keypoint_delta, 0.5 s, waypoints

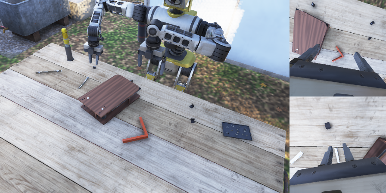R -284 828 1148, -8 99 -9, 97 5 -25, 32. L 65 635 855, 0 100 0, 89 0 -46, 110. Base. Camera 921, 4 70 71, 100 -6 0

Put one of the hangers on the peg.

R478526578515505517518500529 L500500500 B500500500
